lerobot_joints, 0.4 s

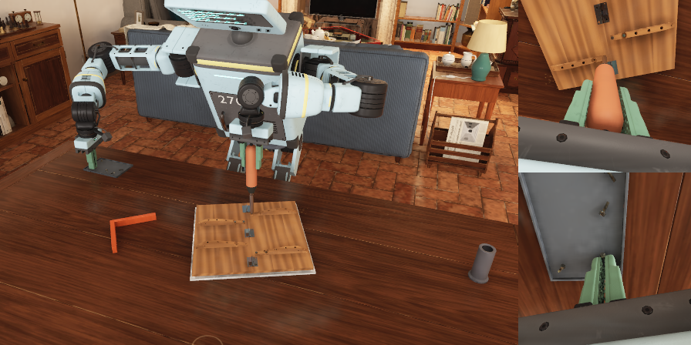R joints 92 88 -83 114 -102 73 -72, 378 -488 18, 0 -5 -100, 98 18 -1, 4. L joints 127 40 -89 111 -82 93 71, 468 163 195, 0 0 -100, 0 -100 0, 32. Torso joints 374. Base. Camera 1484 552 784, -82 -29 -50, -34 94 1
{"right_j1.pos": 91.5, "right_j2.pos": 88.4, "right_j3.pos": -83.2, "right_j4.pos": 113.8, "right_j5.pos": -102.4, "right_j6.pos": 72.6, "right_j7.pos": -72.3, "right_grip.pos": 3, "left_j1.pos": 127.3, "left_j2.pos": 40.0, "left_j3.pos": -89.4, "left_j4.pos": 110.9, "left_j5.pos": -82.4, "left_j6.pos": 93.2, "left_j7.pos": 71.4, "left_grip.pos": 29, "t1.pos": 374.0, "forward.pos": 0.0, "left.pos": 0.0, "turn_left.pos": 0.0}

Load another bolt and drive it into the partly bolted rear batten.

{"right_j1.pos": 91.4, "right_j2.pos": 88.6, "right_j3.pos": -83.2, "right_j4.pos": 114.6, "right_j5.pos": -102.6, "right_j6.pos": 72.5, "right_j7.pos": -71.7, "right_grip.pos": 9, "left_j1.pos": 126.8, "left_j2.pos": 40.1, "left_j3.pos": -89.7, "left_j4.pos": 111.2, "left_j5.pos": -83.0, "left_j6.pos": 92.7, "left_j7.pos": 71.3, "left_grip.pos": 0, "t1.pos": 373.8, "forward.pos": 0.0, "left.pos": 0.1, "turn_left.pos": 0.0}
